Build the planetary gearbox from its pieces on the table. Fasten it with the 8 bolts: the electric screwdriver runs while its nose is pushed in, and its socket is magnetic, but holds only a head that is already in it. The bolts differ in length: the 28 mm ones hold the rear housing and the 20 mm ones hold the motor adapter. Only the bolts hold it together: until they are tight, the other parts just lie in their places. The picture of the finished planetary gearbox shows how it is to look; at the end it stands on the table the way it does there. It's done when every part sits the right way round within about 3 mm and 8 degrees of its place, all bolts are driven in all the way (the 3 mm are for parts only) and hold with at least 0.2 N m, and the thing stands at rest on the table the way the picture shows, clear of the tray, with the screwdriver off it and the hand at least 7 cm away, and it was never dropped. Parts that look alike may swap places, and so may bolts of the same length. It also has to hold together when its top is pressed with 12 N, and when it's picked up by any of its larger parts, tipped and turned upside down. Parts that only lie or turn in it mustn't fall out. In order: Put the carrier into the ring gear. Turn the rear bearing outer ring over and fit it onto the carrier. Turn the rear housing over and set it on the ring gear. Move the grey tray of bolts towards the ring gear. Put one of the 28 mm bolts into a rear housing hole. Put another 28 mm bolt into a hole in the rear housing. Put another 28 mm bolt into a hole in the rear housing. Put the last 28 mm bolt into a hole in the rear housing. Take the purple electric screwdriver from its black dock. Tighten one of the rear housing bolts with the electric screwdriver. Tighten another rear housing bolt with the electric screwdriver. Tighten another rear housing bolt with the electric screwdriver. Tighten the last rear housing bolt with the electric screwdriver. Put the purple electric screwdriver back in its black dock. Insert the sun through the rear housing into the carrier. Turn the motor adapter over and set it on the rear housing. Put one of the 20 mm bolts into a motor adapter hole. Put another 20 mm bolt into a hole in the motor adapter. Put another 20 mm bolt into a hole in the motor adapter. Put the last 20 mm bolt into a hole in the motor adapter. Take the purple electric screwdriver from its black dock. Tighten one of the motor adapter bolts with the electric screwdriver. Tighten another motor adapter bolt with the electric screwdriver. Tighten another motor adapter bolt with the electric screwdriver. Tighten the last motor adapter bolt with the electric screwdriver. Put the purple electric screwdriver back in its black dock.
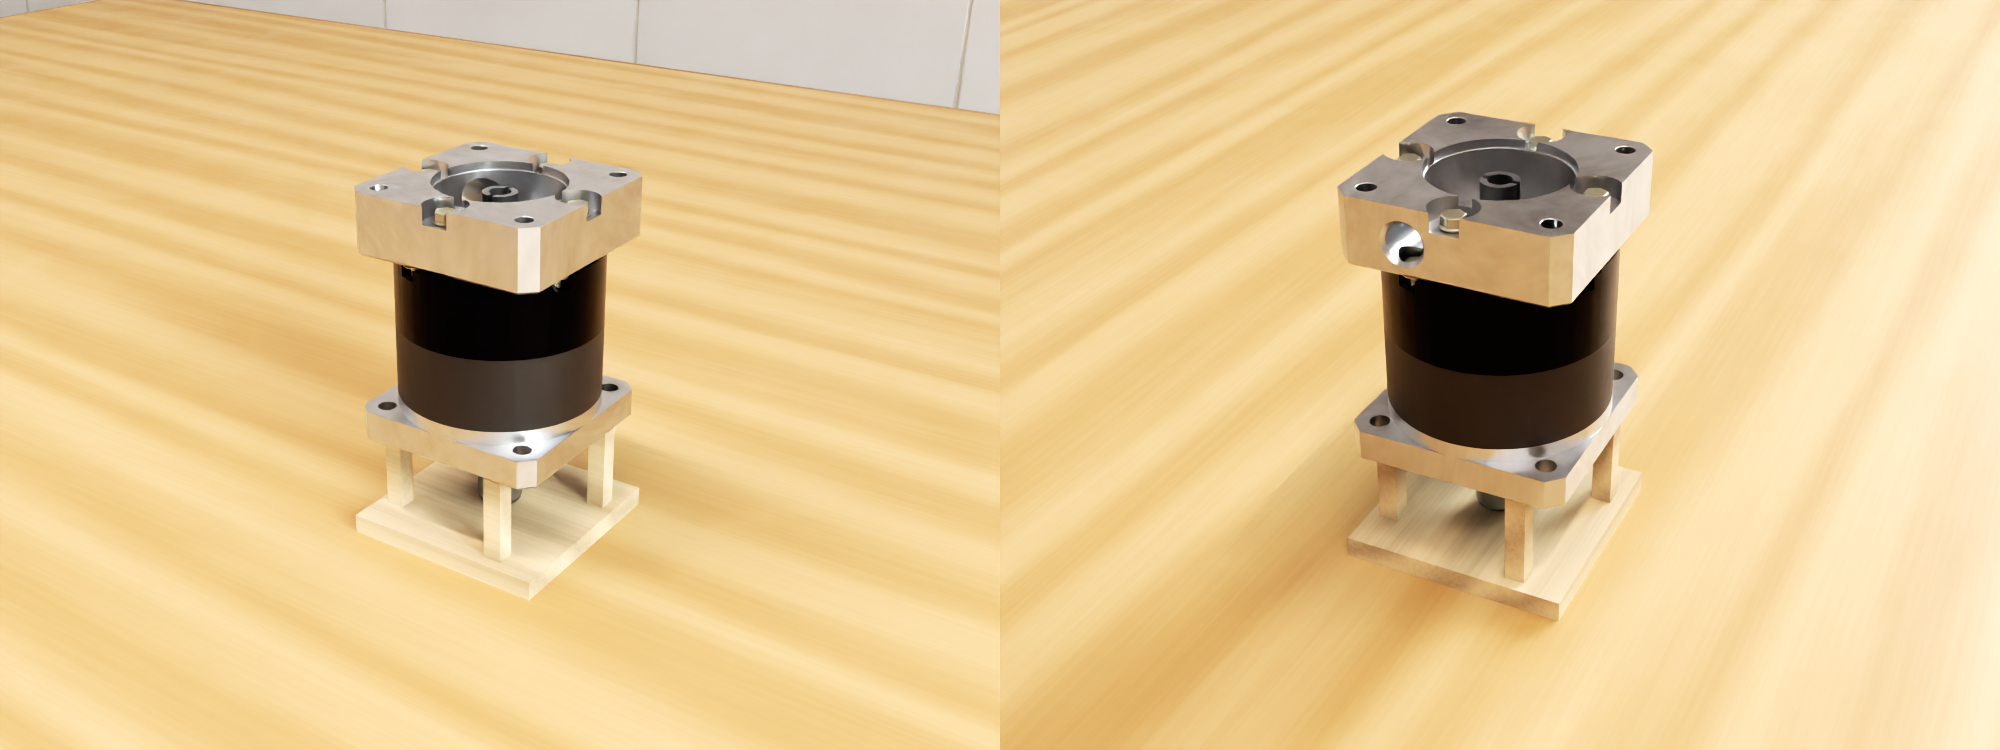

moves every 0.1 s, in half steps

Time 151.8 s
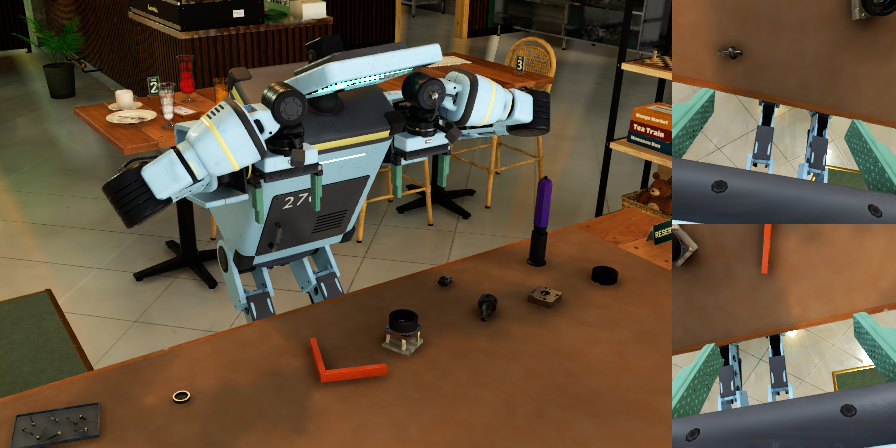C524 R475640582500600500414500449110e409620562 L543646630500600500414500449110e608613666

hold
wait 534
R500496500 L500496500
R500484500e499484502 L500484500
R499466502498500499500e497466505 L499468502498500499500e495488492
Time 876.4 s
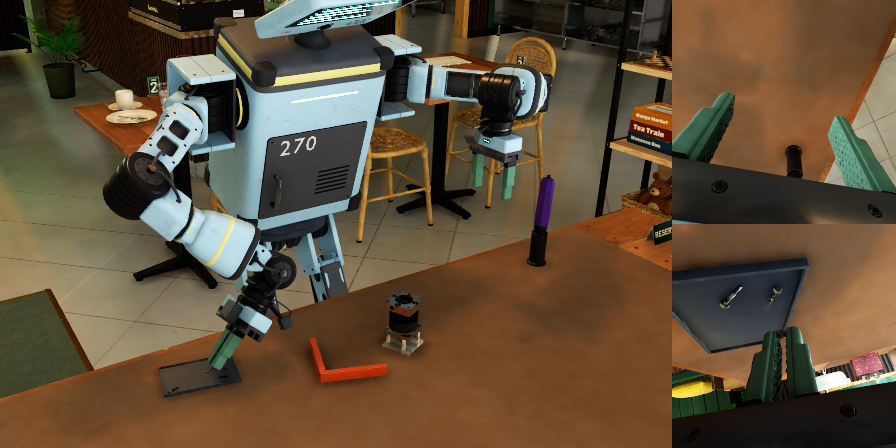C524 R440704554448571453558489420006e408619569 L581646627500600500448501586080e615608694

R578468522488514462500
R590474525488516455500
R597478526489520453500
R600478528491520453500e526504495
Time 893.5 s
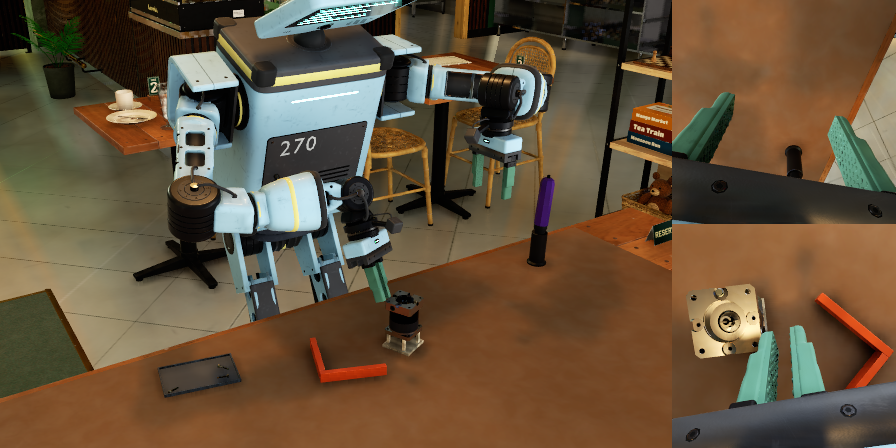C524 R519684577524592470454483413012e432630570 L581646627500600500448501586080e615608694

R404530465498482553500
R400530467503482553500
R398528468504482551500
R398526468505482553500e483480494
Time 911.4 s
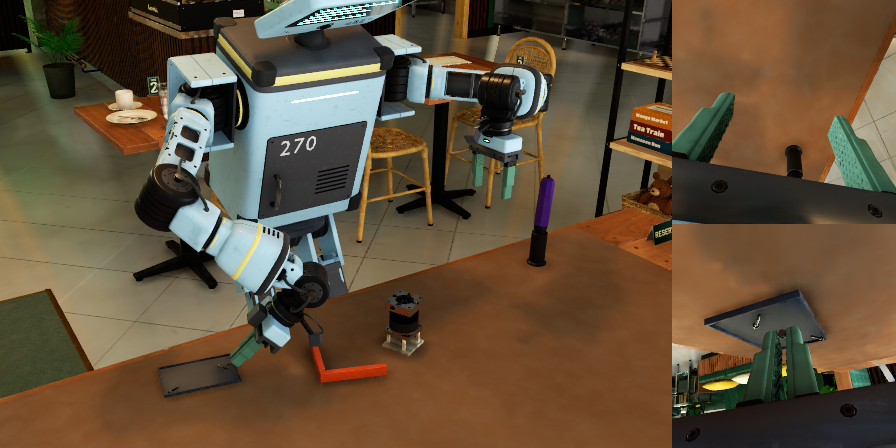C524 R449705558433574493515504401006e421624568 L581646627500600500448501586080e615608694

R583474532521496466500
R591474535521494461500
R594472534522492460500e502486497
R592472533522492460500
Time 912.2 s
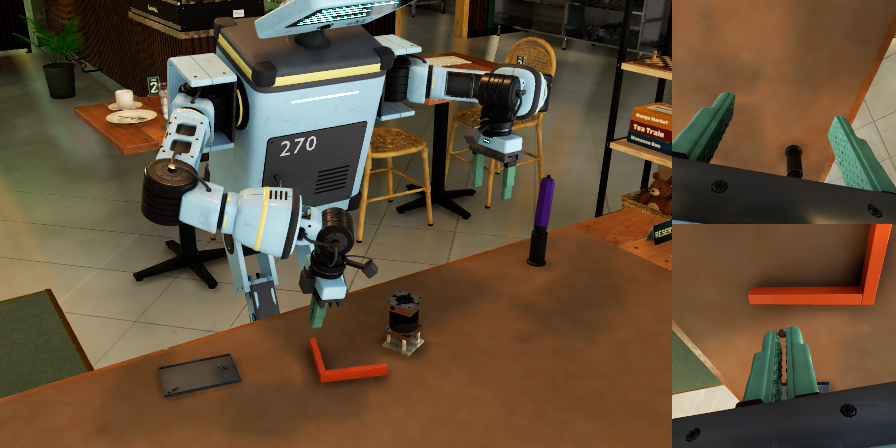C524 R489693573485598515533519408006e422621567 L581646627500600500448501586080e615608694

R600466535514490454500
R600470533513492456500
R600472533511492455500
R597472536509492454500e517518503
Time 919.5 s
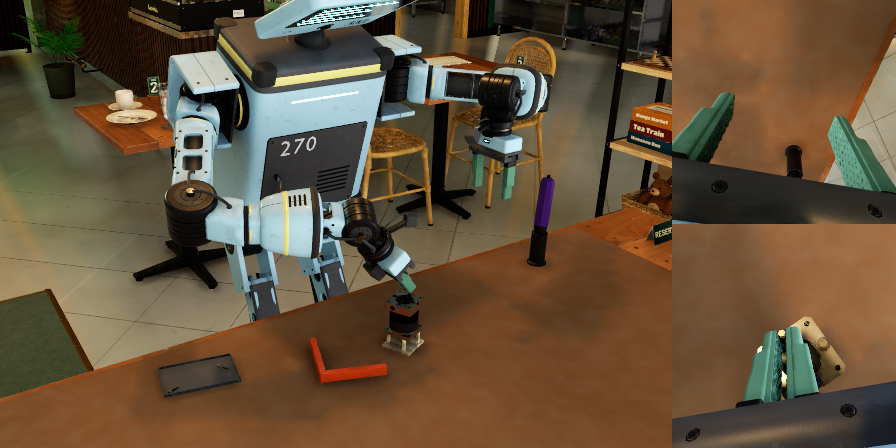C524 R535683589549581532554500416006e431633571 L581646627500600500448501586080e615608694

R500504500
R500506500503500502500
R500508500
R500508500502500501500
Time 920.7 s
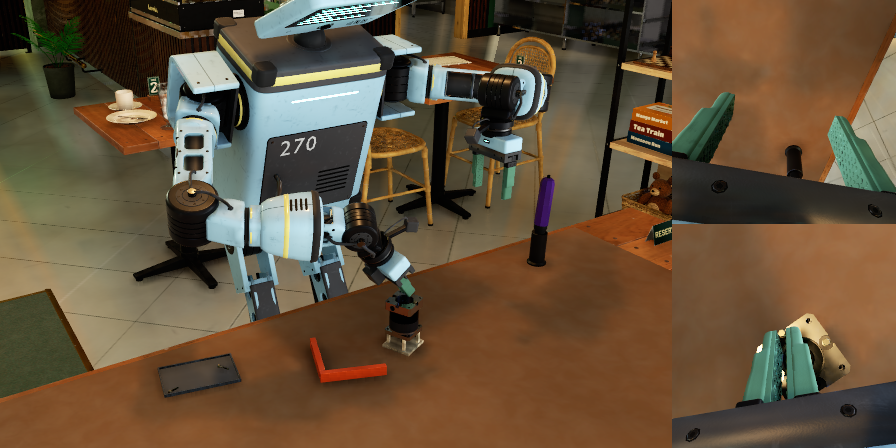C524 R535685590548581533554502416006e431633571 L581646627500600500448500586080e615608694

R500502500
R500502500
hold
R500502500
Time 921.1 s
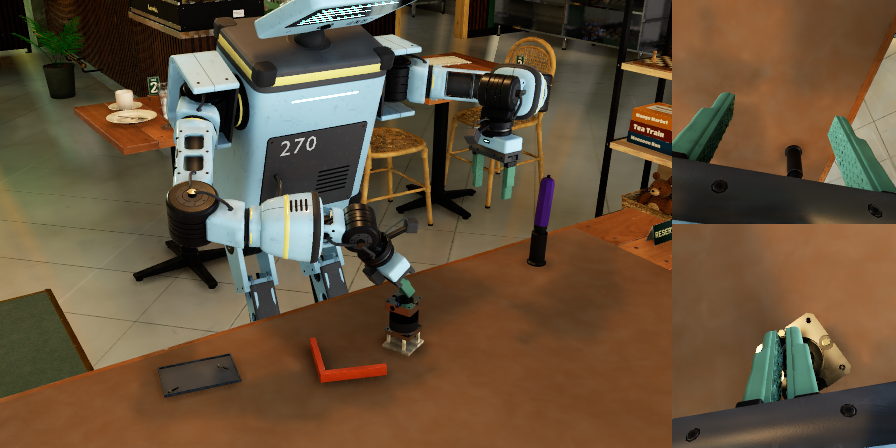C524 R535686590548581533554502416006e431633571 L581646627500600500448500586080e615608694

hold
hold
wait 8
R500500500500500500506
hold
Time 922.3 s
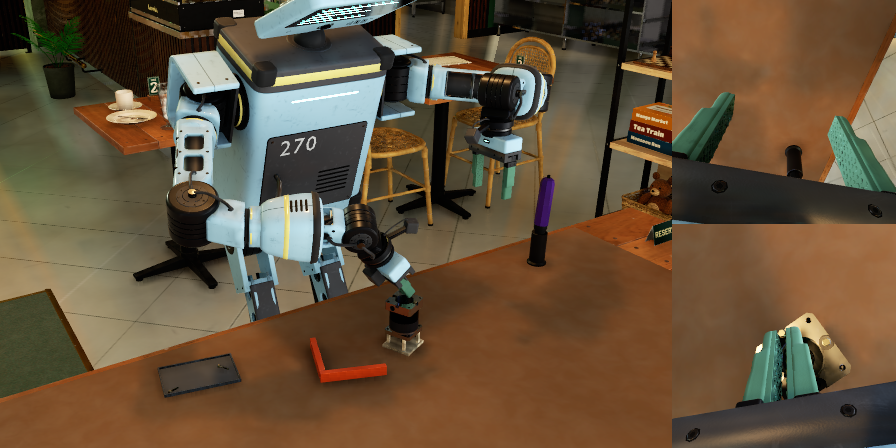C524 R535686590548581533554502416008e431634571 L581646627500600500448501586080e615608694

hold
hold
hold
hold
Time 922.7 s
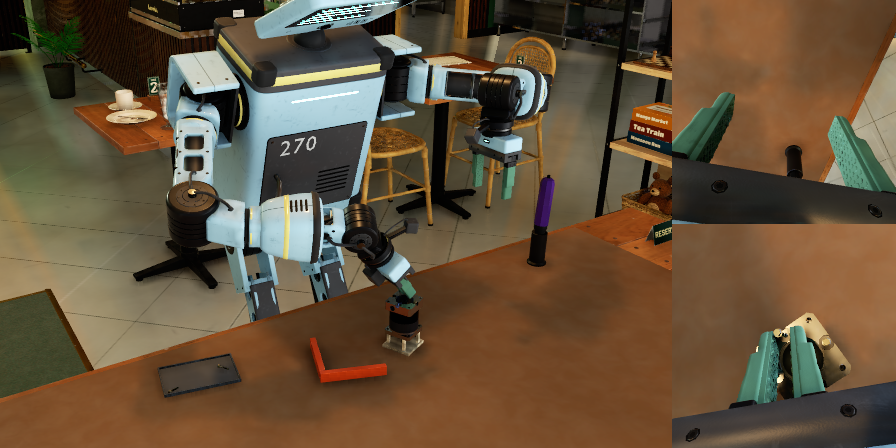C524 R535686590548581533554502416012e431634571 L581646627500600500448501586080e615608694

hold
hold
hold
hold
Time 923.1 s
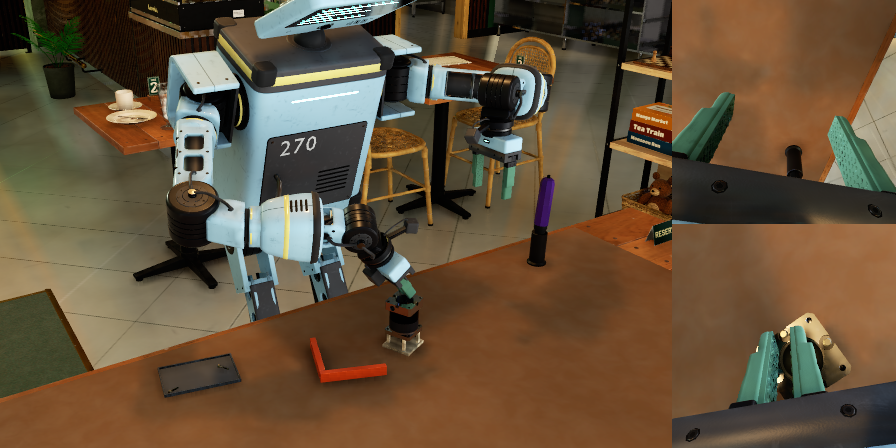C524 R535686590548581533554502416012e431634571 L581646627500600500448501586080e615608694

hold
hold
hold
hold
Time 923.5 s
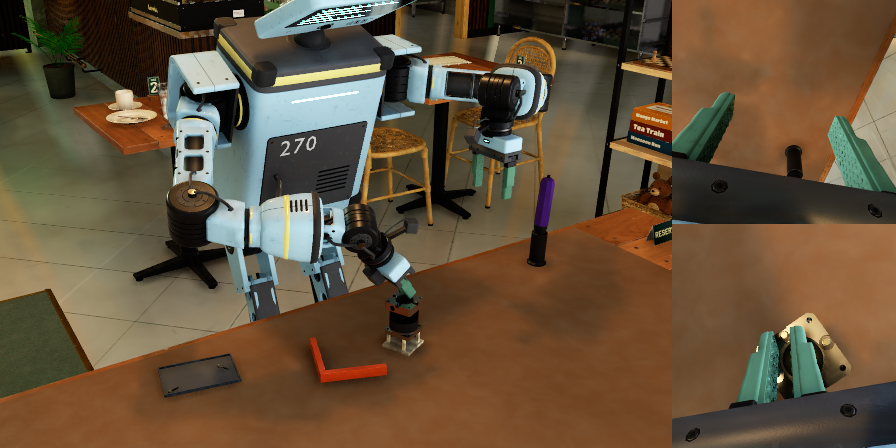C524 R535686590548581533554502416012e431634571 L581646627500600500448501586080e615608694

hold
hold
hold
hold
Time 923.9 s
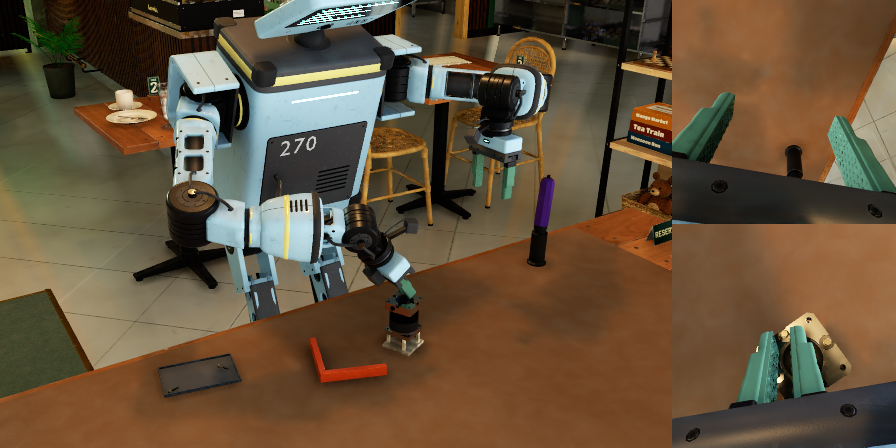C524 R535686590548581533554502416012e431634571 L581646627500600500448501586080e615608694

hold
hold
hold
hold
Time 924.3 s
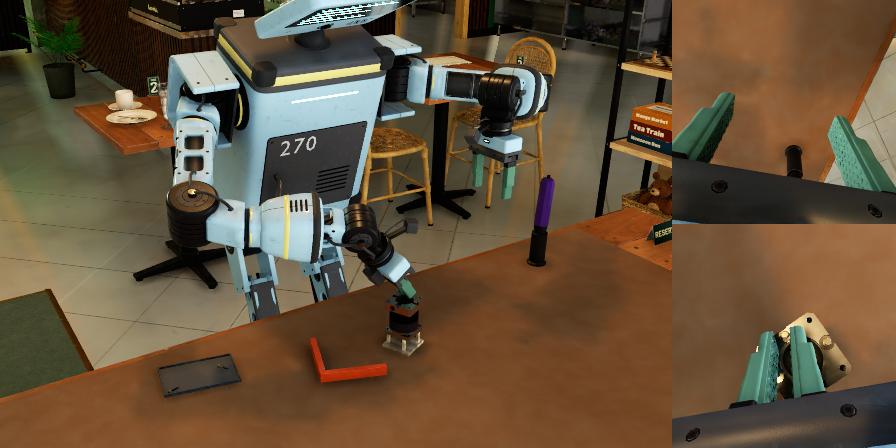C524 R535686590548581533554502416012e431634571 L581646627500600500448501586080e615608694

hold
hold
hold
hold
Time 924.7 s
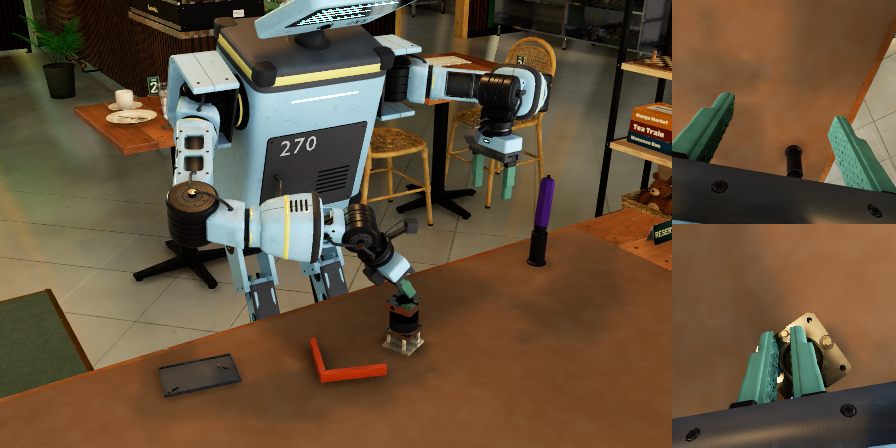C524 R535686590548581533554502416012e431634571 L581646627500600500448501586080e615608694

hold
R500498500
R500492500
R498484499502502501500
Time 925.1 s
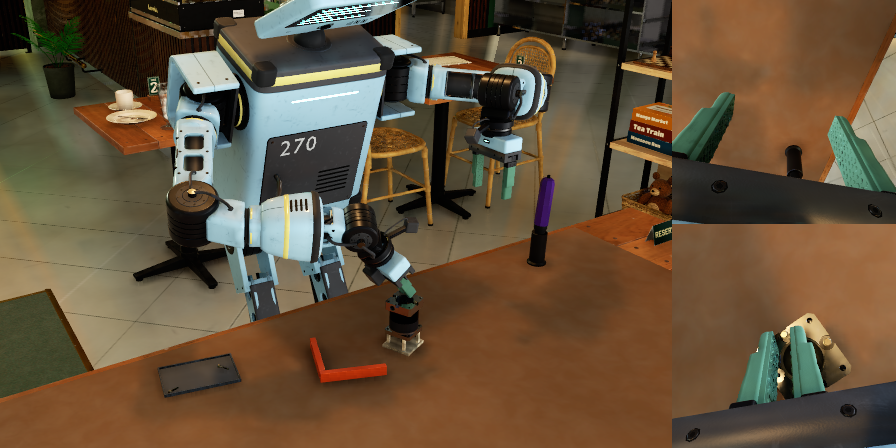C524 R535685590548581533554502416012e431633571 L581646627500600500448501586080e615608694

R492478498503508502500
R484476495507516504500
R474480493512526507500
R464490490514536511500
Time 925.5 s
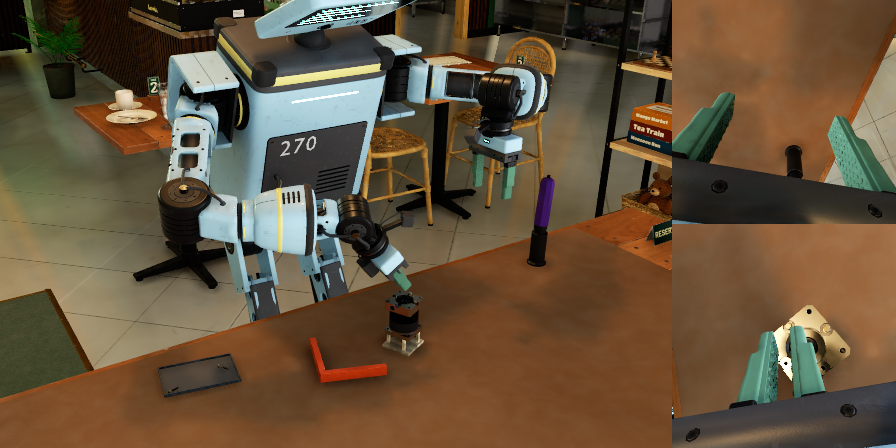C524 R531681589549581532544509411012e427631570 L581646627500600500448501586080e615608694

R455504489518542513500
R452512487522548514500
R451514484523550512500
R451512484523550512500e446494504
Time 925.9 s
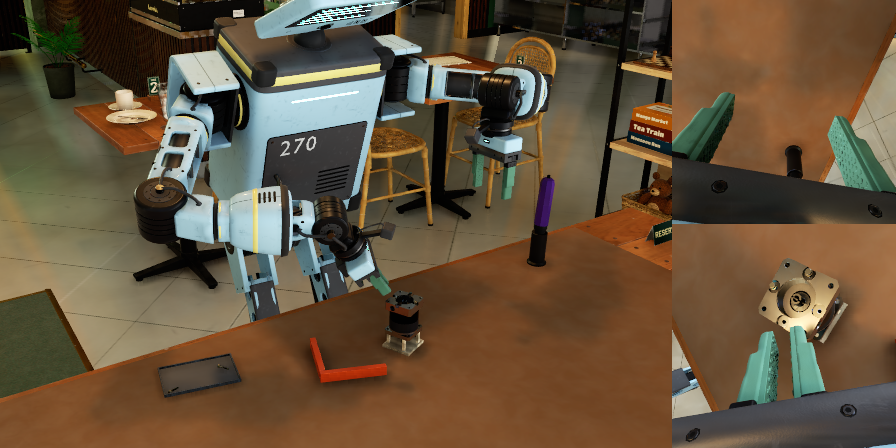C524 R521682586552581527509526404012e416631571 L581646627500600500448500586080e615608694

R449512488523550512500
R448510489523550512500
R450510490524552510500
R450510490523552509500
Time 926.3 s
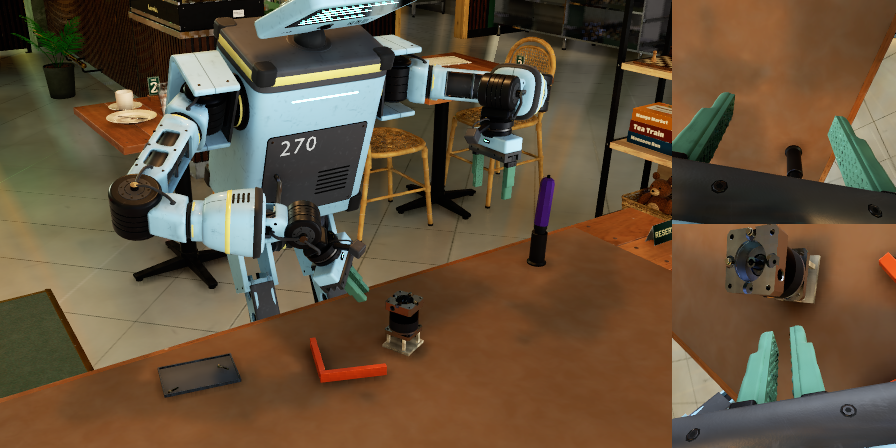C524 R510685583554582521471541414012e404630573 L581646627500600500448501586080e615608694

R448512489524550507500
R449512488525550508500
R449510488526550507500
R451508489525550506500
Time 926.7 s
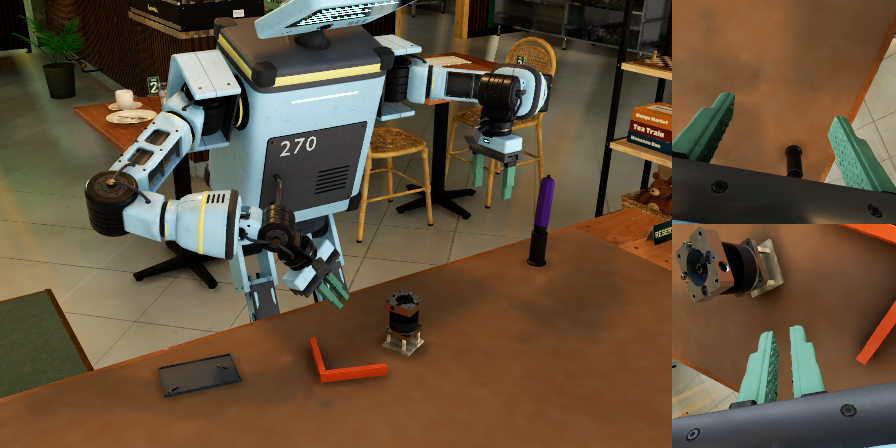C524 R499687581556582515440552440012e392630577 L581646627500600500448501586080e615608694

R452510490526550504500
R452512490526550504500e454486521
R449512488526550504500
R447512487527550502500
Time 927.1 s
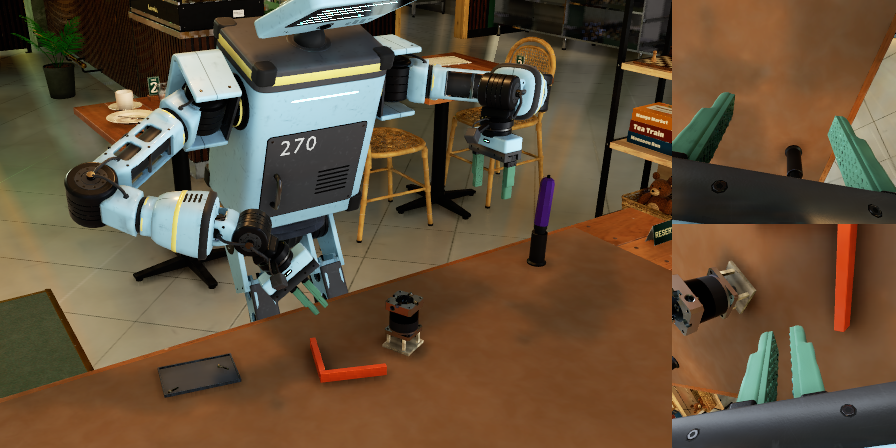C524 R488689578558581509422558477012e382627582 L581646627500600500448501586080e615608694

R447514487527550502500
R449510488526550500500
R449510488526550500500
R449512488526550500500
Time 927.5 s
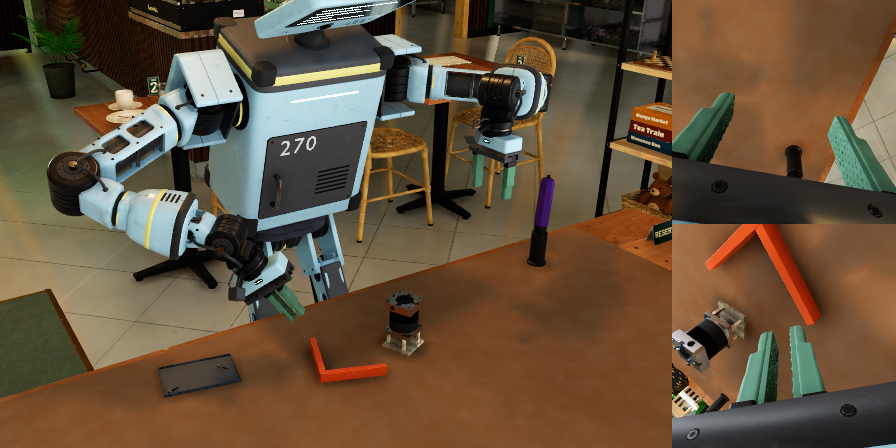C524 R477692576560580502421558519012e372624588 L581646627500600500448500586080e615608694

R452512487527550498500
R452512487528550496500
R447510487528550496500
R446508485526548495500
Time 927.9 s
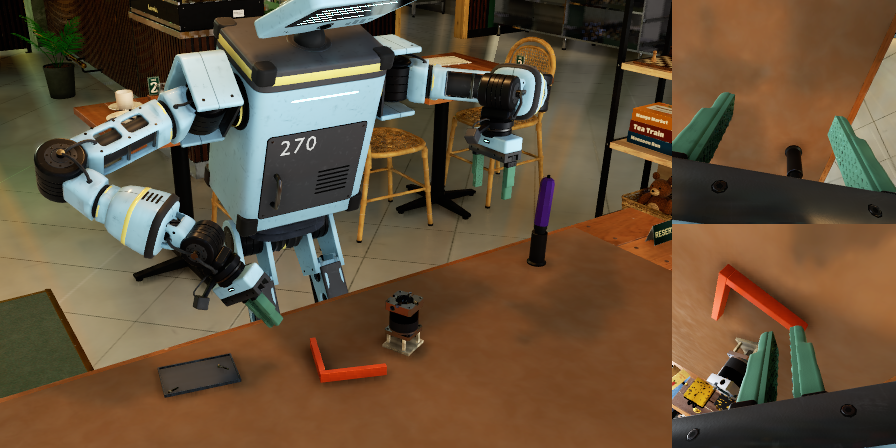C524 R466694573561579496437552558012e365619594 L581646627500600500448500586080e615608694

R449508488527548493500
R451508489527548493500
R451508489527548493500
R451510489529548492500
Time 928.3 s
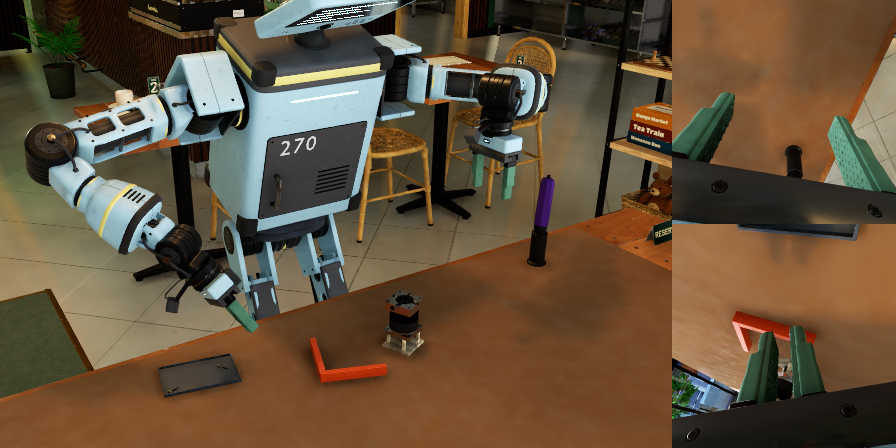C524 R455696570562577490466539585012e359612599 L581646627500600500448501586080e615608694

R451512489529548492500
R449512488529548492500
R449510488528548489500
R450510486528546489500
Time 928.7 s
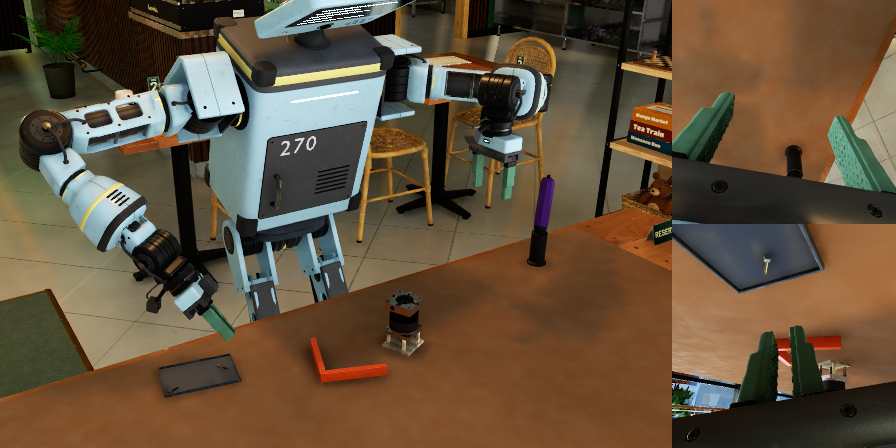C524 R444698568563576483502520598012e356607603 L581646627500600500448501586080e615608694

R454516486525542490500
R461520490522536490505
R471522494516528493500
R479522496510518495500
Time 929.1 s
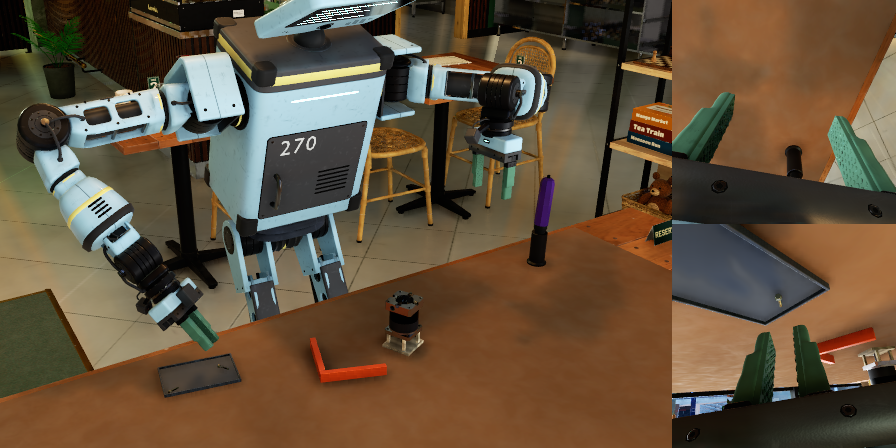C524 R436702565563574478530503595017e355605604 L581646627500600500448501586080e615608694

R488520500505508499497
R495512497503502499500
R498506499
R500502500
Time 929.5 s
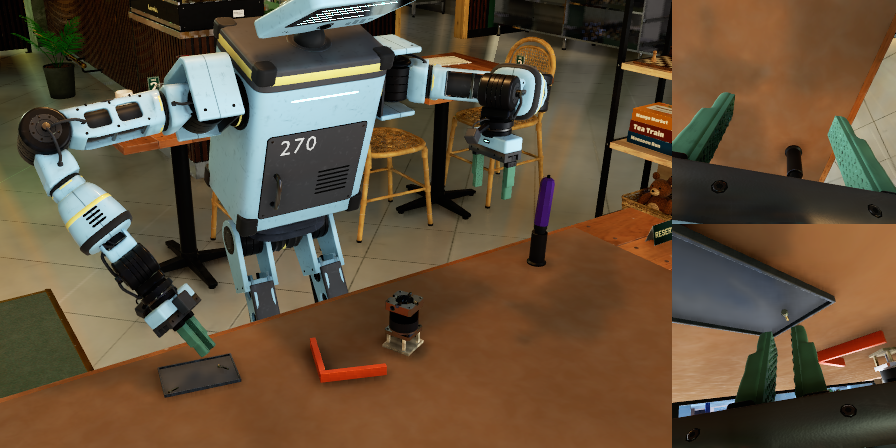C524 R434705565563575478534500594014e355606604 L581646627500600500448501586080e615608694

hold
hold
hold
hold
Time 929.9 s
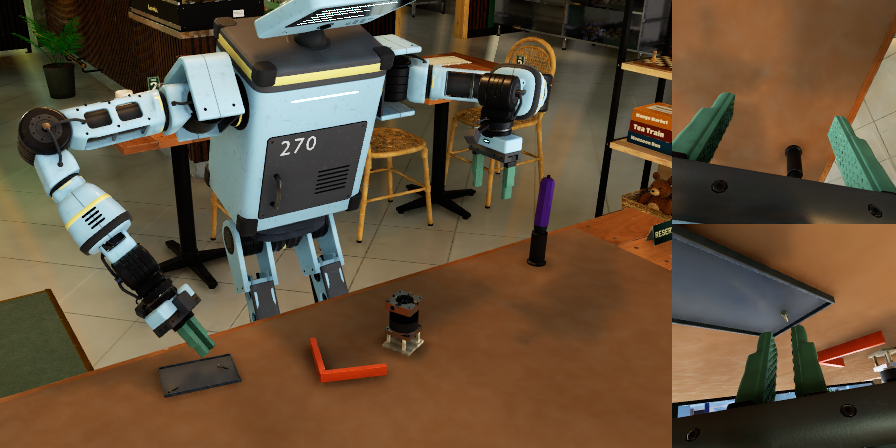C524 R434705565563575478533500594014e355606604 L581646627500600500448501586080e615608694

hold
hold
hold
hold
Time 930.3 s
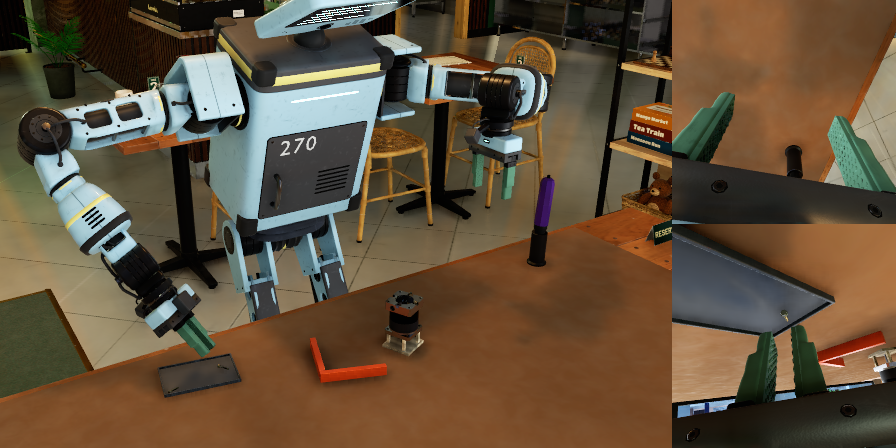C524 R434705565563575478533500594014e355606604 L581646627500600500448501586080e615608694

hold
hold
hold
hold
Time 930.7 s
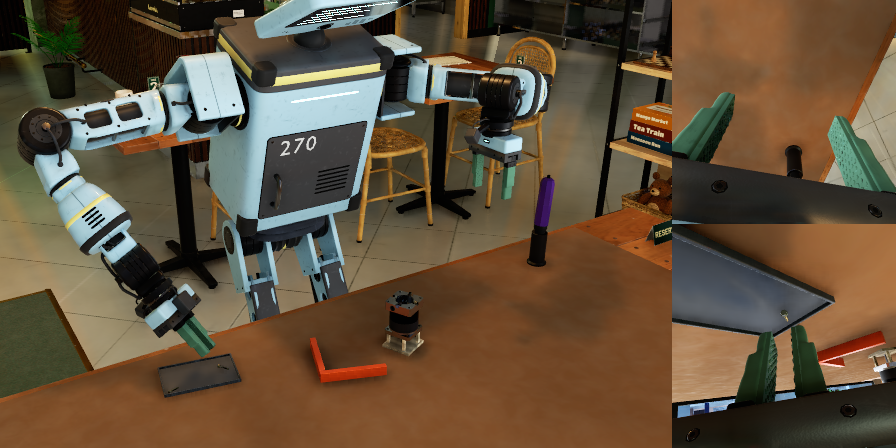C524 R434705565563575478533500594014e355606604 L581646627500600500448501586080e615608694

hold
hold
hold
hold
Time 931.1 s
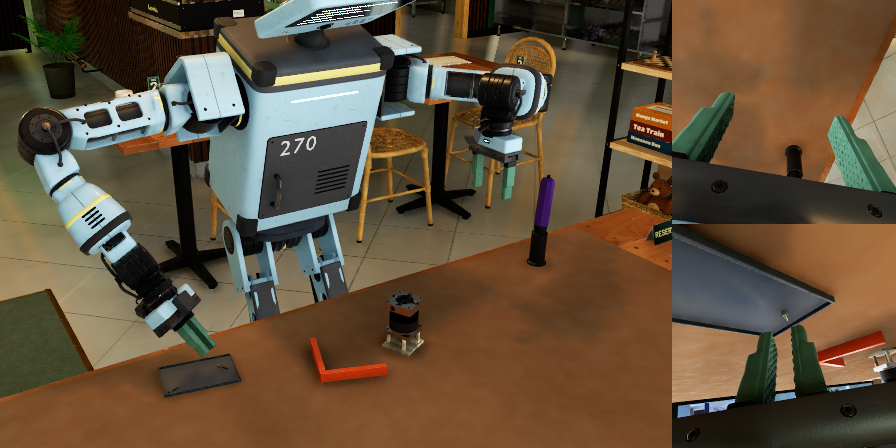C524 R434705565563575478533500594014e355606604 L581646627500600500448501586080e615608694

hold
hold
hold
hold
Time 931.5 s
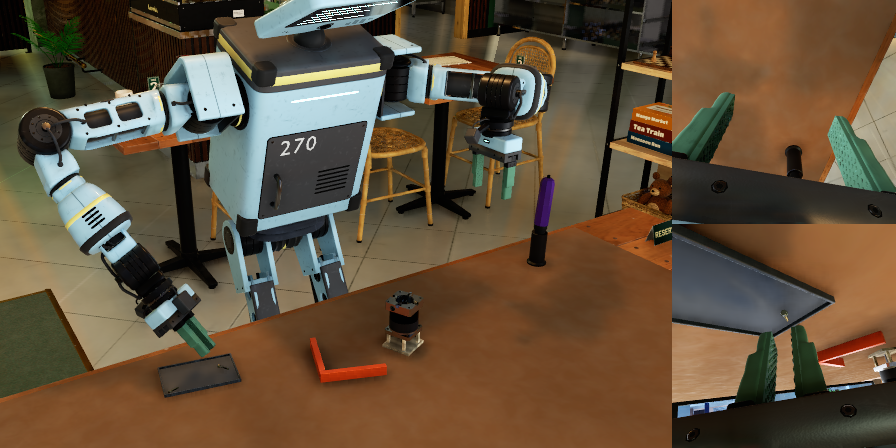C524 R434705565563575478533500594014e355606604 L581646627500600500448501586080e615608694

hold
hold
hold
hold
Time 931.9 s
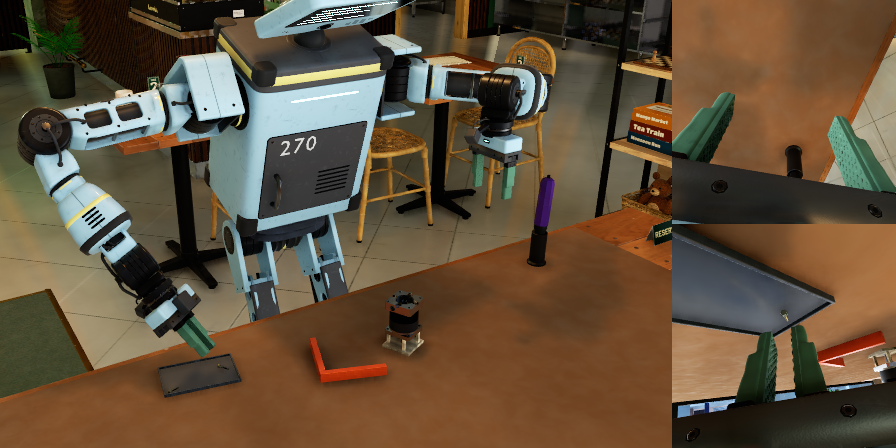C524 R434705565563575478533500594014e355606604 L581646627500600500448501586080e615608694

hold
hold
hold
hold
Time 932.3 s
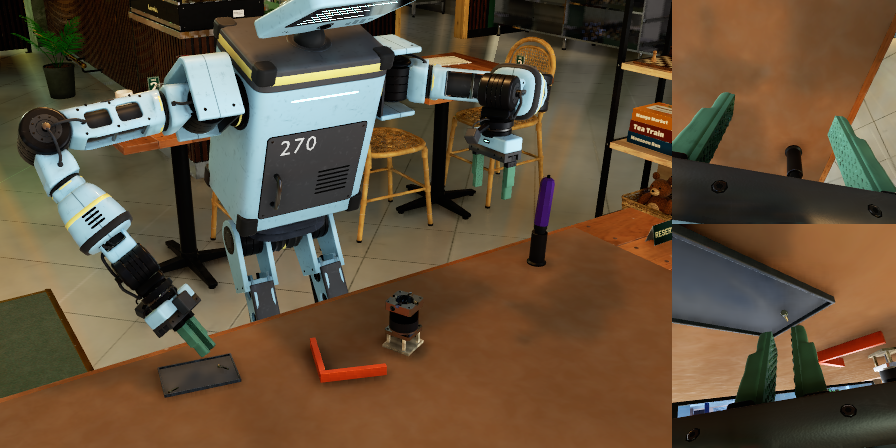C524 R434705565563575478533500594014e355606604 L581646627500600500448501586080e615608694

hold
hold
hold
hold
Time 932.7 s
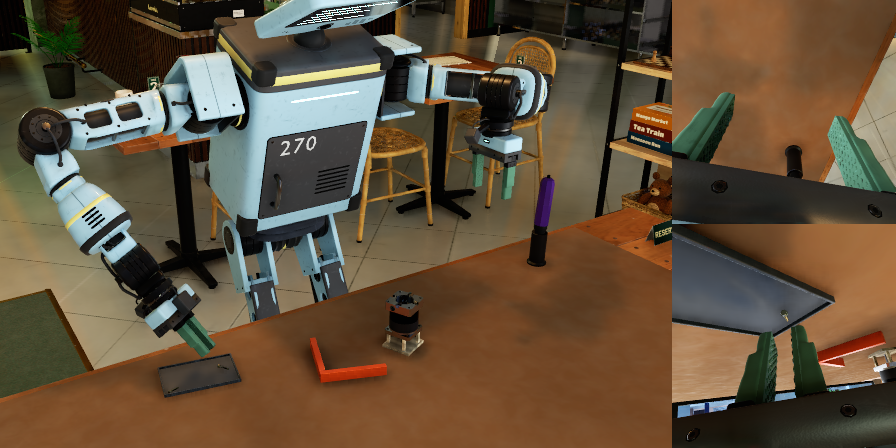C524 R434705565563575478533500594014e355606604 L581646627500600500448501586080e615608694

hold
hold
hold
hold
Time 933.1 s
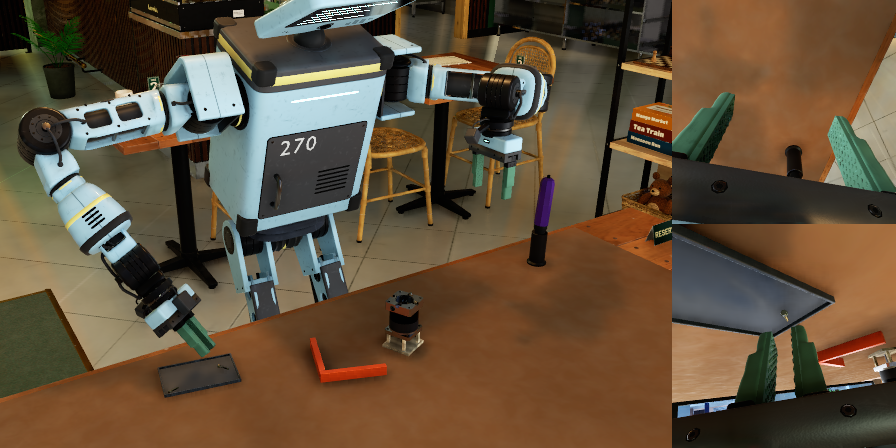C524 R434705565563575478533500594014e355606604 L581646627500600500448501586080e615608694

hold
hold
hold
hold
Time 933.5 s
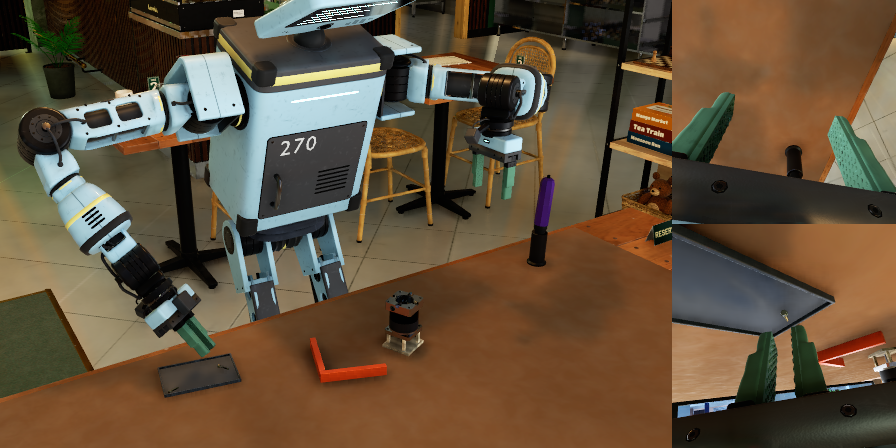C524 R434705565563575478533500594014e355606604 L581646627500600500448501586080e615608694

hold
hold
hold
hold
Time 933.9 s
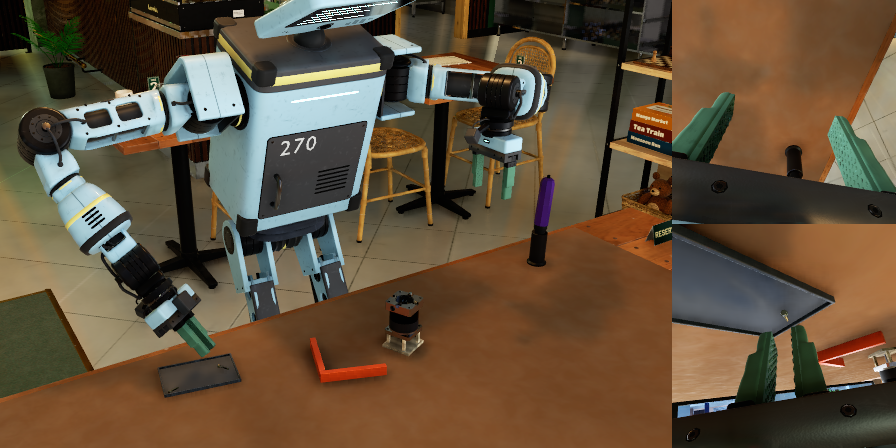C524 R434705565563575478533500594014e355606604 L581646627500600500448501586080e615608694

hold
hold
hold
hold
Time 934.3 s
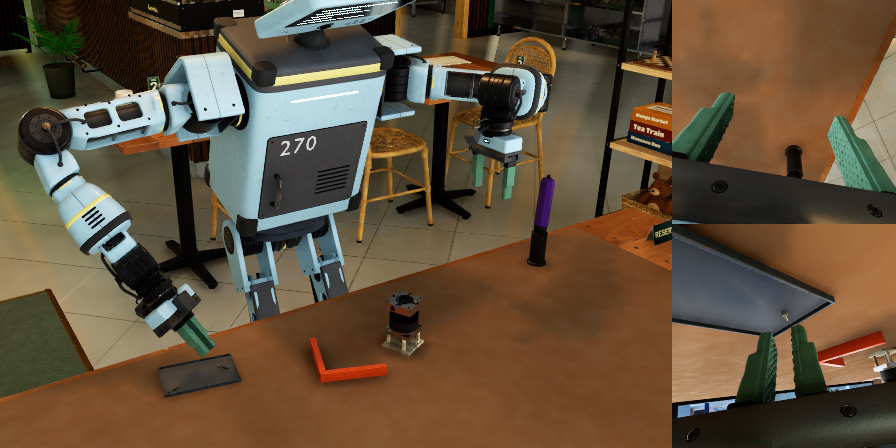C524 R434705565563575478533500594014e355606604 L581646627500600500448501586080e615608694

hold
hold
hold
hold
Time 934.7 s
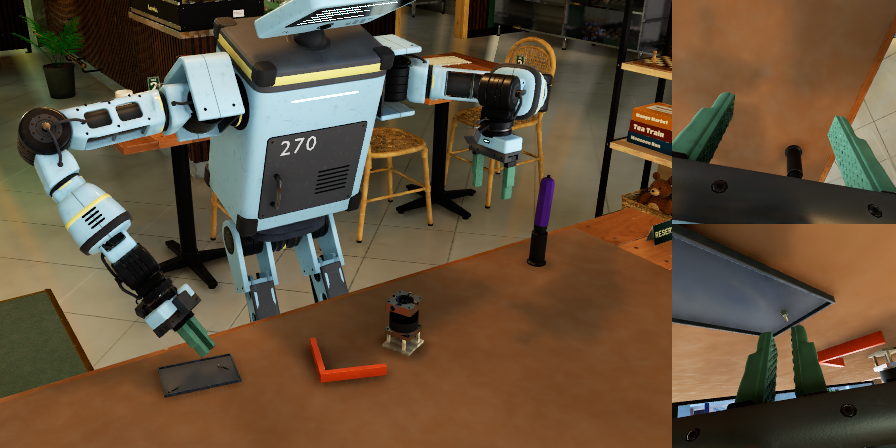C524 R434705565563575478533500594014e355606604 L581646627500600500448501586080e615608694

hold
hold
hold
hold
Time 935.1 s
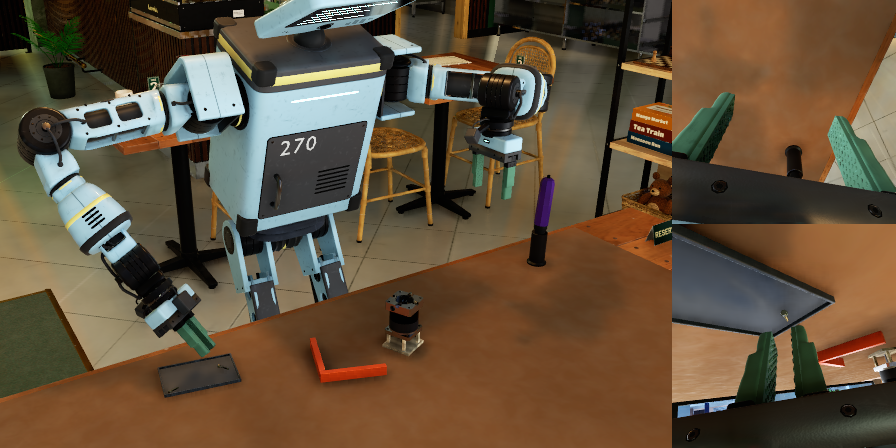C524 R434705565563575478533500594014e355606604 L581646627500600500448501586080e615608694

hold
hold
hold
hold
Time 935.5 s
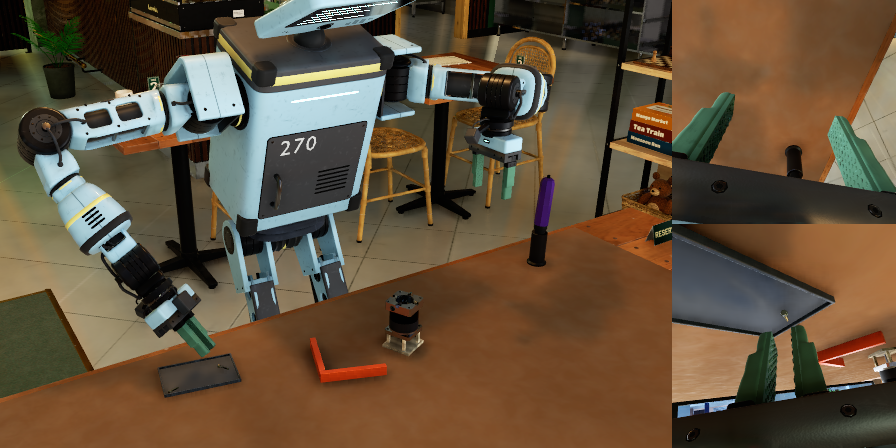C524 R434705565563575478533500594014e355606604 L581646627500600500448501586080e615608694

hold
hold
hold
hold
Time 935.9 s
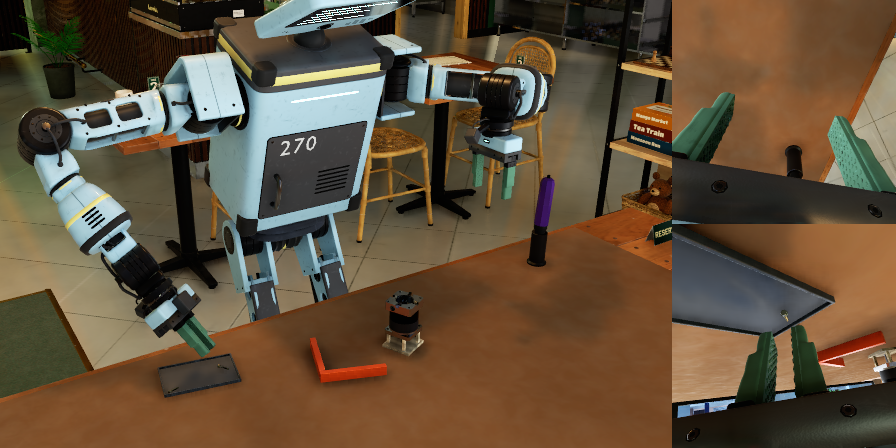C524 R434705565563575478533500594014e355606604 L581646627500600500448501586080e615608694

hold
hold
hold
hold
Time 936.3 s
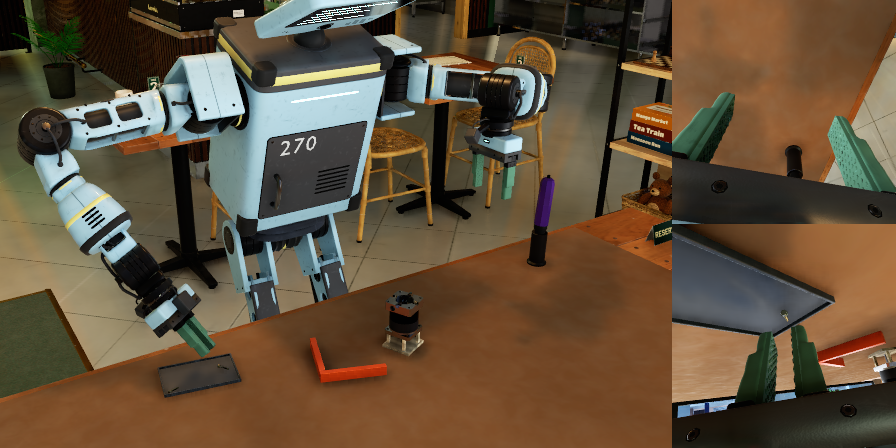C524 R434705565563575478533500594014e355606604 L581646627500600500448501586080e615608694

hold
hold
hold
hold
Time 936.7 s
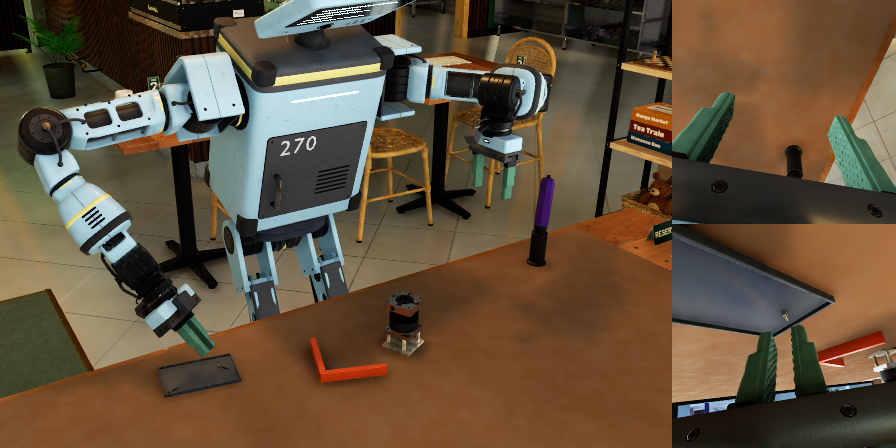C524 R434705565563575478533500594014e355606604 L581646627500600500448501586080e615608694

hold
hold
hold
hold
